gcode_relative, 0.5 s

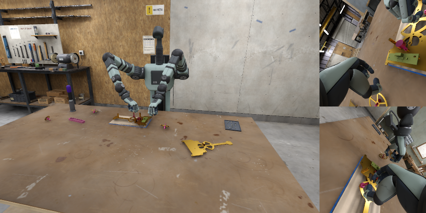R 485 -176 56, 0 1 -100, 45 89 1, 7, tips 15 25 90, 15 54 92, 5 36 62, -8 34 55. L 585 -23 72, 21 6 -98, -80 59 -13, 8, tips 15 -25 91, 15 -54 92, 5 -36 62, -8 -34 55. Base. Camera 1648 56 526, -94 -3 -34, -3 100 0

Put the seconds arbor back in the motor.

T1 G91 G1 X-0.2 Y1.9 Z-15.6 A0.5 B-0.8 C0.0 S7.8
T2 G91 G1 X0.0 Y0.0 Z0.0 A0.0 B0.0 C0.0 S8.5
